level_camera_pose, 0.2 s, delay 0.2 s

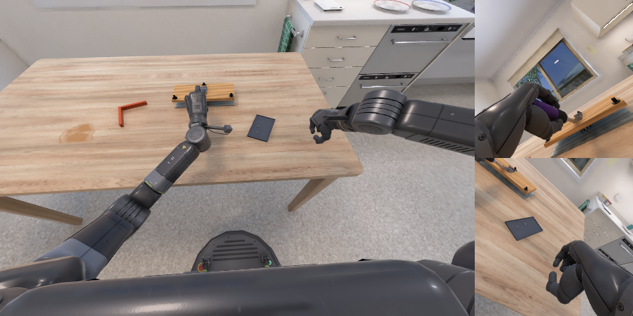R 260 417 351, 0 100 0, -6 0 100, 2, tips 18 34 107, 18 60 108, 7 43 74, -10 40 66, -21 39 60. L -144 430 561, -13 51 85, 6 86 -50, 22, tips 15 -27 124, 23 -62 124, 6 -66 124, -10 -43 56, -22 -42 50. Base. Head -3 53. Camera 560, 0 84 54, 100 0 0
R565604338500600500494500600002t500500500i500500500m500500500r500500500l500500500 L464608390487551585506586450022t500500500i500500500m500500500r500500500l500500500 B500500500 E500500

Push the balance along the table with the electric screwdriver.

R565604338500600500494500600003i499501500m500500499 L464607393487550585506586450007t502476492i499504499m500509497
